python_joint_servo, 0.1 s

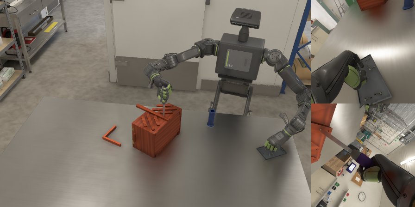R joints 81 40 -48 45 -62 59 33, 740 -309 1122, 97 16 -19, -19 97 -14, 0, tips 36 63 103, 20 36 70, 6 35 70, -9 32 65, -21 38 54. L joints 41 49 -38 77 86 -67 -38, 527 299 784, -8 -7 -99, -67 75 0, 1, tips 18 -35 106, 19 -59 108, 6 -43 74, -10 -40 66, -21 -39 59. Torso joints 367. Base. Camera 1996 96 2090, -76 -27 -60, -34 94 1
right.servo_j([1.422, 0.693, -0.844, 0.791, -1.075, 1.026, 0.579])
right.gripper.move(0.000)
right.move_thumb(0.036, 0.063, 0.103)
right.move_index(0.020, 0.036, 0.070)
right.move_middle(0.006, 0.035, 0.070)
right.move_ring(-0.009, 0.032, 0.065)
right.move_little(-0.021, 0.038, 0.054)
left.servo_j([0.712, 0.855, -0.658, 1.352, 1.493, -1.162, -0.662])
left.gripper.move(0.001)
left.move_thumb(0.018, -0.035, 0.106)
left.move_index(0.019, -0.059, 0.108)
left.move_middle(0.006, -0.043, 0.074)
left.move_ring(-0.010, -0.040, 0.066)
left.move_little(-0.021, -0.039, 0.059)
torso.move(0.367)
base.move(0.000, 0.000, 0.000)

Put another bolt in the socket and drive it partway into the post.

right.servo_j([1.406, 0.696, -0.839, 0.797, -1.070, 1.019, 0.566])
right.move_thumb(0.034, 0.065, 0.102)
right.move_index(0.021, 0.044, 0.058)
right.move_middle(0.006, 0.044, 0.059)
right.move_ring(-0.010, 0.043, 0.053)
right.move_little(-0.020, 0.039, 0.054)
left.servo_j([0.713, 0.854, -0.659, 1.351, 1.493, -1.163, -0.661])
